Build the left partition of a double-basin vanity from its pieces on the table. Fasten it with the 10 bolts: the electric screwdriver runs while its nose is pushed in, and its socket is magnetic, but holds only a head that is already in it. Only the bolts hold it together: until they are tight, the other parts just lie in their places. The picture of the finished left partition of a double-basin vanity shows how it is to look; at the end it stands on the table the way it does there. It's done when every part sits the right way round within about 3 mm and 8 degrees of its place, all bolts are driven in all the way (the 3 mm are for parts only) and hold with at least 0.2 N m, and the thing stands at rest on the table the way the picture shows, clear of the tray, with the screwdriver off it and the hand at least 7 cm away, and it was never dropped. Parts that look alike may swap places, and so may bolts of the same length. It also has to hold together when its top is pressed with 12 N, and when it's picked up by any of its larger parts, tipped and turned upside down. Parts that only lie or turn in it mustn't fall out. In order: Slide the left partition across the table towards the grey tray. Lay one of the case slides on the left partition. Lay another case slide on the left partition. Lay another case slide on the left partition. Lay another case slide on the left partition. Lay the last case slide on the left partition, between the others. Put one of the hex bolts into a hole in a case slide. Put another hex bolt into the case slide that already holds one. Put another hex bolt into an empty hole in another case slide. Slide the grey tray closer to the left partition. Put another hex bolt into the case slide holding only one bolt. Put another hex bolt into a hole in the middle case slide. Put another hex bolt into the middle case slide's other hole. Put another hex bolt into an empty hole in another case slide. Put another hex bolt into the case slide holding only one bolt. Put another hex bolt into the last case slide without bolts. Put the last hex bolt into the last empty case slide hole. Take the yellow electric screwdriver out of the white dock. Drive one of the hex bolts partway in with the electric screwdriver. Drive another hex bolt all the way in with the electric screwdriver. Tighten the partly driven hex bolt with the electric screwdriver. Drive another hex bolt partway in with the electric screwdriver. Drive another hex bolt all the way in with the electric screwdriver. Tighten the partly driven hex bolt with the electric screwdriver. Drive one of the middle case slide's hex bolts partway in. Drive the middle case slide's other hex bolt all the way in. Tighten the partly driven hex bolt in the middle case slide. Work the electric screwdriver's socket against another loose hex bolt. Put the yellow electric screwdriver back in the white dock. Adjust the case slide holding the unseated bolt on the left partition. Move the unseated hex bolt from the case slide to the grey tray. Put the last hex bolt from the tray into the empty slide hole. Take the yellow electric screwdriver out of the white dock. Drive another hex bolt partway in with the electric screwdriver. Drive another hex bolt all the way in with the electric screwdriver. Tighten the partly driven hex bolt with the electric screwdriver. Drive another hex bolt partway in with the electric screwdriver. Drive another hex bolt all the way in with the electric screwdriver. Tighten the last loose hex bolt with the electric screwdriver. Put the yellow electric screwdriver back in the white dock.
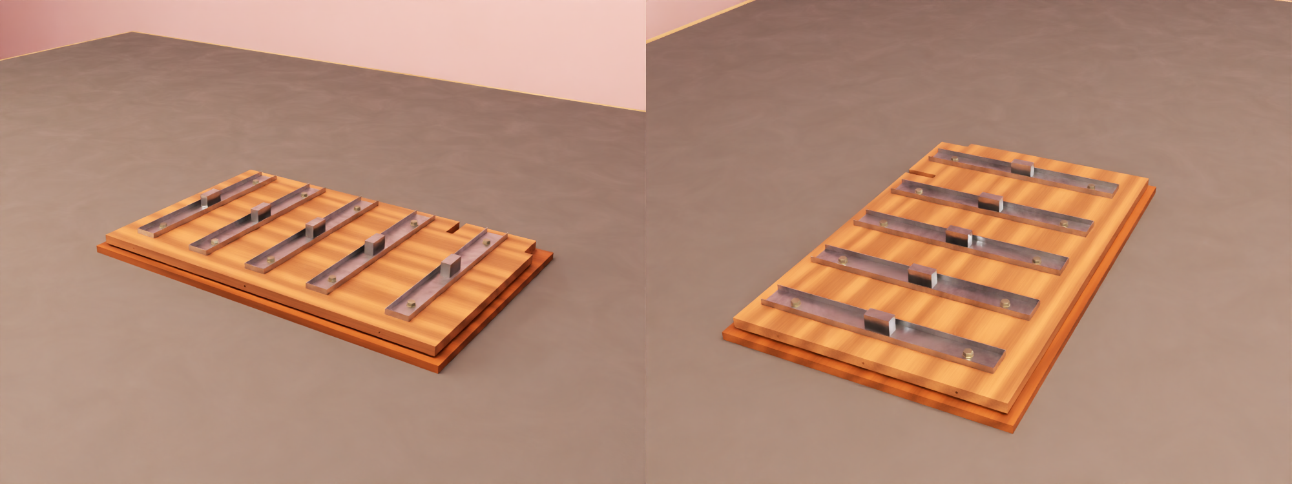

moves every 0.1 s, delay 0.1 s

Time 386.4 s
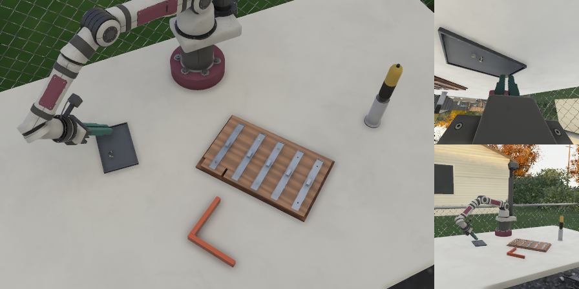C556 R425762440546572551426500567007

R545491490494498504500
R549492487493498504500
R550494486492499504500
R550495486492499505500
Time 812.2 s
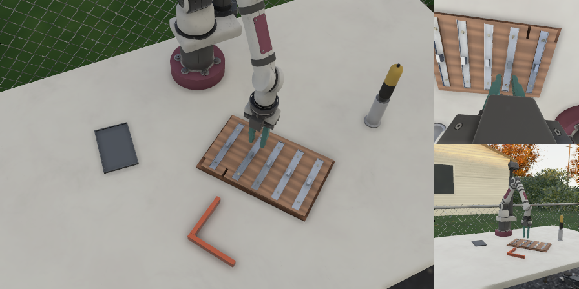C556 R526756423498600501413498549022

R496508494
R499505497499501500500
hold
R500501499
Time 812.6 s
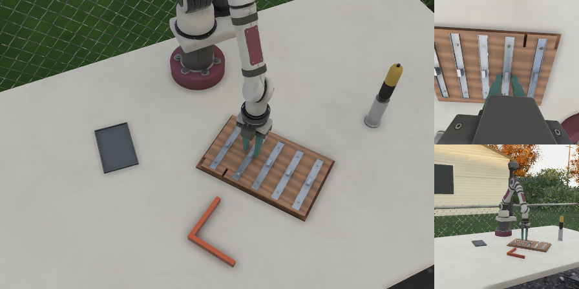C556 R524760419501600500415500553022

hold
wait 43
R500500500500500500503
R500502500
R500504500500499501500
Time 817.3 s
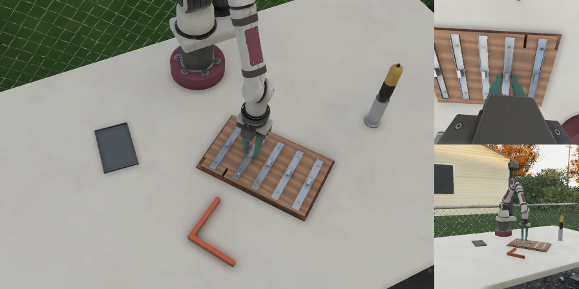C556 R524760419500600500415501553022

R500506500
R500506501500500500495
R499505501501500500500
R499503500
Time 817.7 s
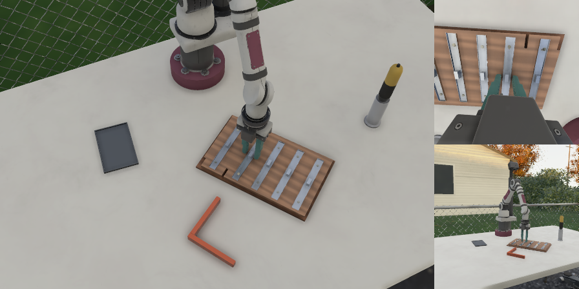C556 R523762419500600500415500552020

R500502500
R500501500499500500480
hold
R500500500500500500500
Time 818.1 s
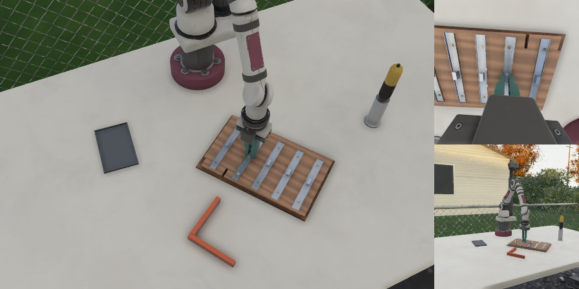C556 R523763419500600500414500552007

hold
hold
hold
hold
